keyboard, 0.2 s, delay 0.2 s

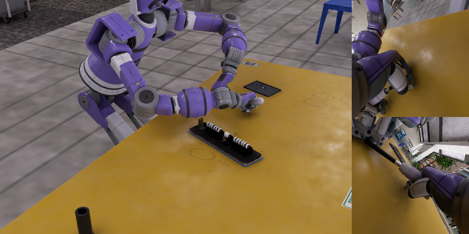R 302 899 1669, 55 83 9, 50 -41 76, 0, tips 35 65 102, 20 41 65, 6 40 64, -10 38 59. L 176 908 1769, 18 95 -24, 80 1 61, 0, tips 18 -36 106, 18 -58 107, 6 -45 63, -10 -43 56. Base. Camera 905, -2 48 88, 100 3 0

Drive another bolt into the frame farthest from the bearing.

R> d6 r4 s6 middle -1 0 0 L> thumb 1 0 0
